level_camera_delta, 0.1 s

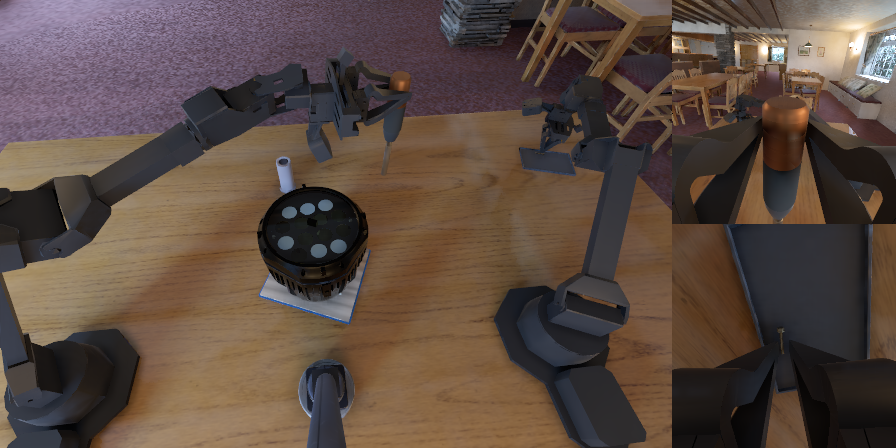R 635 631 748, -1 100 -1, -36 -1 -93, 9. L 96 256 430, 99 6 16, 16 0 -99, 31. Head -6 54. Camera 659, 0 81 59, 100 0 0

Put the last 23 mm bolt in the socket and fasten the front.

R500501500500500500499 L500500500500500500495
